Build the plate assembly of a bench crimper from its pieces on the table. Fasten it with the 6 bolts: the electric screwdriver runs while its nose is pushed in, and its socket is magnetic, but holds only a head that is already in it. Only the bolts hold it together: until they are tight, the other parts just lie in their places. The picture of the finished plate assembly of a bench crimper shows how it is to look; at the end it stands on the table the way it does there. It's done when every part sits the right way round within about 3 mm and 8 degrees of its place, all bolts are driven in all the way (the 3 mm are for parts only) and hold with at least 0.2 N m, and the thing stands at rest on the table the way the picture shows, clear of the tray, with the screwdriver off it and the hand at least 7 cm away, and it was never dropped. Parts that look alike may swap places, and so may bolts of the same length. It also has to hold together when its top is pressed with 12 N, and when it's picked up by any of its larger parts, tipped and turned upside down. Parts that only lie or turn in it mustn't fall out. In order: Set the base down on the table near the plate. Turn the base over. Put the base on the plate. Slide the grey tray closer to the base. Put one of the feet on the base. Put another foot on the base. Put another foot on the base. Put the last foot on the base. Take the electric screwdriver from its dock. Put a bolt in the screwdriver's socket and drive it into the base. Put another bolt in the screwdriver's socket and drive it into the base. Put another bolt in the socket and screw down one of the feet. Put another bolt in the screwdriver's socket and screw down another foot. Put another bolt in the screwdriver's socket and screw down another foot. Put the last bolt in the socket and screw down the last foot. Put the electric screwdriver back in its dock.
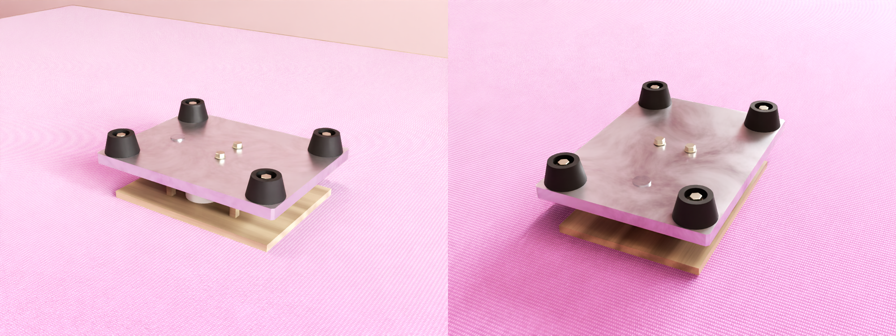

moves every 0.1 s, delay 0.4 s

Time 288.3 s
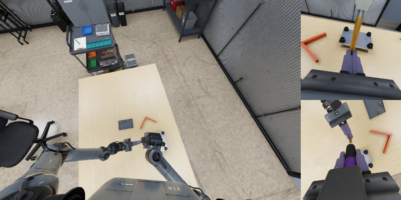C569 R489697246471596493505509599029e554648180 L479735245588543520522501402003e388633233

R501497500
hold
hold
hold
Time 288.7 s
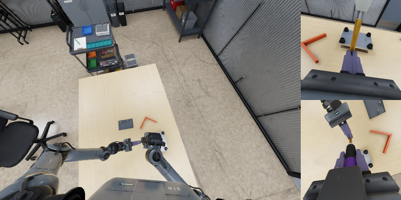C569 R489697246472596493505509599029e555648180 L479734245588542520522501402003e388633233

hold
hold
hold
hold
hold
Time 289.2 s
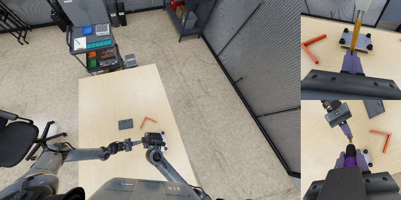C569 R489696246472596493506508599029e556648181 L479734245589542520522501402003e388633233

hold
hold
hold
hold
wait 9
